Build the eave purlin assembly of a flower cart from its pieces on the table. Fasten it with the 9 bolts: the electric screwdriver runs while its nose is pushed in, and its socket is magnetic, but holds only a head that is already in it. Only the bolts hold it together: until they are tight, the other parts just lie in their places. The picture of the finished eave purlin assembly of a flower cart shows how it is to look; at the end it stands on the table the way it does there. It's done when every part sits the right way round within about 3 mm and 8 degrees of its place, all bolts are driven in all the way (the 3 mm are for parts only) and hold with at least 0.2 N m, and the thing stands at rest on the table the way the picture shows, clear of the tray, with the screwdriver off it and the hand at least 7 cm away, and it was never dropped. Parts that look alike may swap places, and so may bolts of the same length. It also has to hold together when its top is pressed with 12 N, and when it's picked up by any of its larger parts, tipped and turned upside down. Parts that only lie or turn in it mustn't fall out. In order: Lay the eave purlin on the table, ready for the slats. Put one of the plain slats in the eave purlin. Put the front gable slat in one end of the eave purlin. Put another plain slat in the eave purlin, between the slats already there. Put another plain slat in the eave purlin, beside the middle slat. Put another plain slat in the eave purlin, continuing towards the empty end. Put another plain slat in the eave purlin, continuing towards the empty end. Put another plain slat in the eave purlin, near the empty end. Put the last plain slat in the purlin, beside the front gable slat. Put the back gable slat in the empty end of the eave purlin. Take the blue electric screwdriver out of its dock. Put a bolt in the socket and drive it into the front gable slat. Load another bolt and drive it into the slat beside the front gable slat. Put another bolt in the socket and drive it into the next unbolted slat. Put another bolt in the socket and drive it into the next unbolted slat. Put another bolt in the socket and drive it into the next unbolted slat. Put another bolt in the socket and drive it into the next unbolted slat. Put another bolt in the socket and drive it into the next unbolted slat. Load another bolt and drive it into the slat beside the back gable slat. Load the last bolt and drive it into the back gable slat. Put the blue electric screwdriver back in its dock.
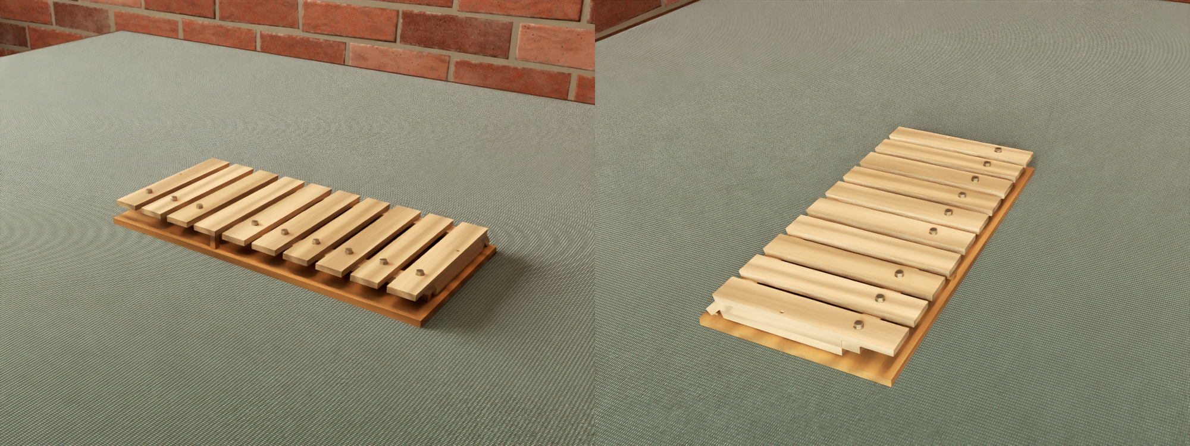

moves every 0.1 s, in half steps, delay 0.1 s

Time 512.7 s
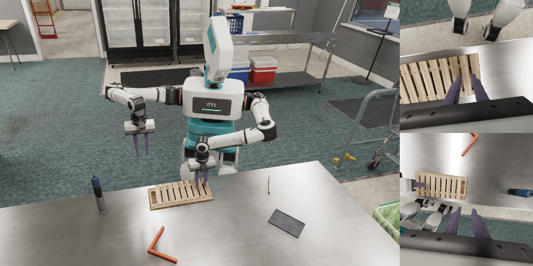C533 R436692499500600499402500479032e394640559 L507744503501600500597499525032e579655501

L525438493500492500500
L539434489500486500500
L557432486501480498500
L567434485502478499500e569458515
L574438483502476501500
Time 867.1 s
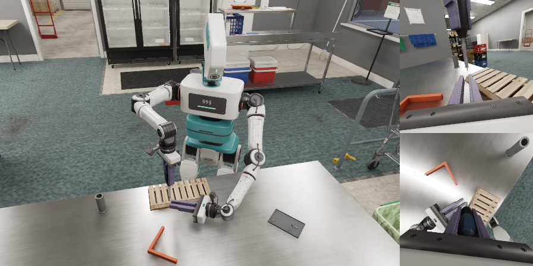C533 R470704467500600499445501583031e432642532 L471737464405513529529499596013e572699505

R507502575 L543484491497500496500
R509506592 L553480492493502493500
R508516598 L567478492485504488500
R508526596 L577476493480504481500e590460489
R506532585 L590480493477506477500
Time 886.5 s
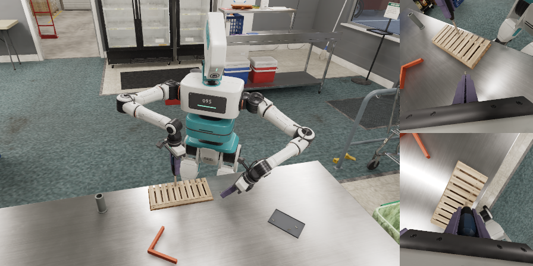C533 R474723505500600500445500583031e410648545 L530735478442580518548514587002e628672513

L401504536520484521500
L405510535520486519500
L412516531520486517500e462534485
L422520527516488514500
L437526520513492512500
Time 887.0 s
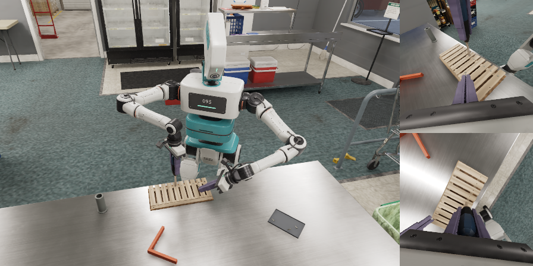C533 R474723505500600500445500583031e410648545 L504736488427564524533503594002e618681508

L454528514507496507500
L469530508504498502500
L481530504
L492526503
L496518501
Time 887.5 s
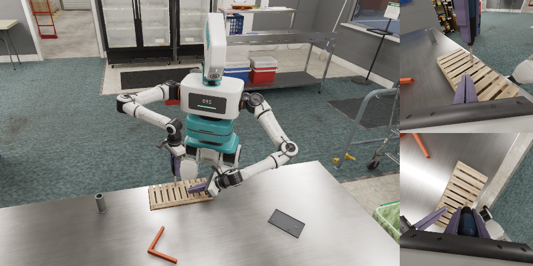C533 R474723505500600500445500583031e410649545 L492744491422558525529498596002e610689507

L500510500
L502510500500500500500
hold
hold
hold
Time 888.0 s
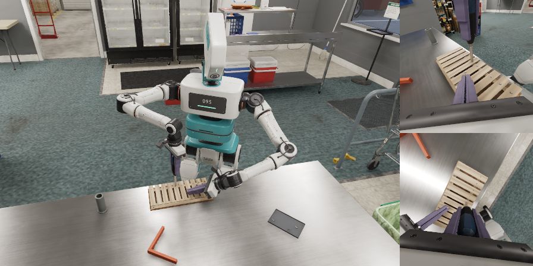C533 R474723505500600500445500583031e410649545 L491745491421557525529499596002e610690508

hold
hold
hold
hold
hold
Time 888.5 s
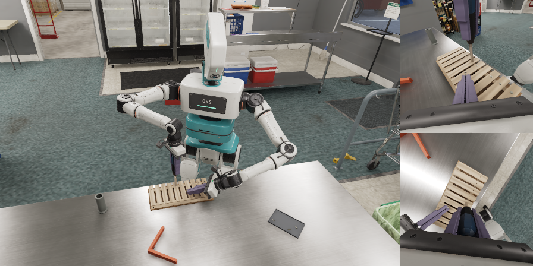C533 R474723505500600500445500583031e410649545 L491745491421557525529499596002e610690508

hold
hold
hold
hold
hold
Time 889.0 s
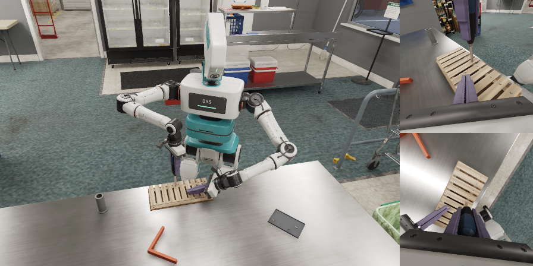C533 R474723505500600500445500583031e410649545 L491745491421557525529499596002e610690508

hold
hold
hold
hold
hold
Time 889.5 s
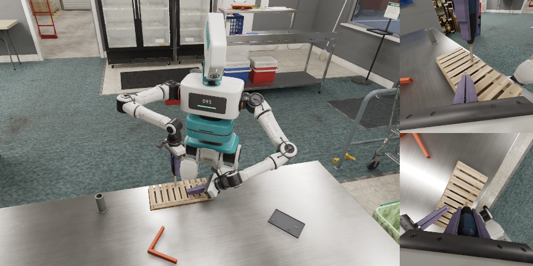C533 R474723505500600500445500583031e410649545 L491745491421557525529499596002e610690508

R500502500
R500500500
hold
R500502498
R500506498
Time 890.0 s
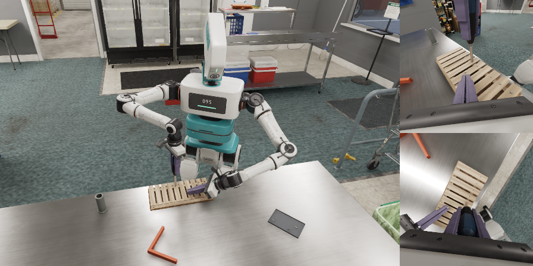C533 R474723505500600499445500583031e410648545 L491745491421557525529499596002e610690508

R500510500
R500510500
hold
hold
hold
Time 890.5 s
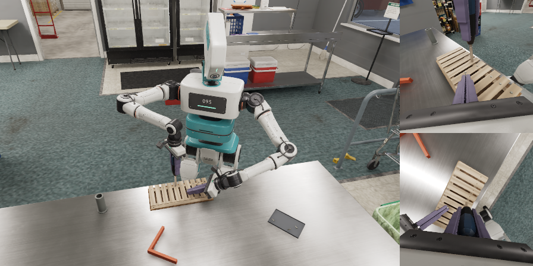C533 R474723505500600499444500583031e410649545 L491745491421557524529499596002e610690508

hold
hold
R500508500
hold
hold
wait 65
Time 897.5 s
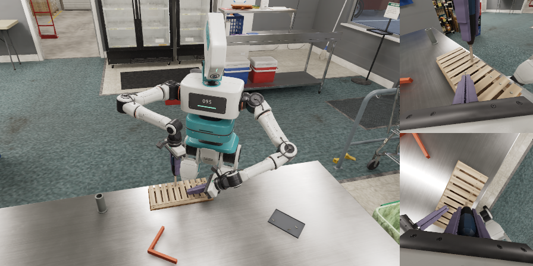C533 R474724505500600499445500583031e410649545 L491745491421557524529499596002e610690508

hold
hold
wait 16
R500506500
R500502498
R500494498
